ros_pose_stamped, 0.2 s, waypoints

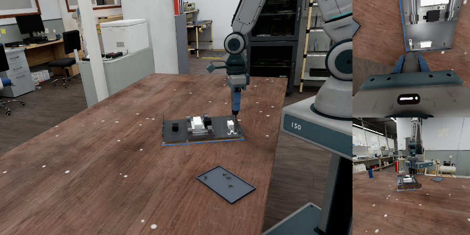R 226 -281 132, -1 0 -100, -51 -86 1, 34. Base. Camera 864 394 497, -45 -80 -40, -85 52 -7
pose: {position: {x: 0.2261, y: -0.2809, z: 0.1324}, orientation: {x: 0.965, y: -0.263, z: -0.003, w: 0.002}}
gripper: {position: 0.0343}
base: {forward: 0.0000, left: 0.0000, turn_left: 0.000}

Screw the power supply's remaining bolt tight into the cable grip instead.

pose: {position: {x: 0.2262, y: -0.2808, z: 0.1329}, orientation: {x: 0.965, y: -0.264, z: -0.002, w: 0.001}}
gripper: {position: 0.0002}
base: {forward: 0.0000, left: -0.0001, turn_left: 0.000}
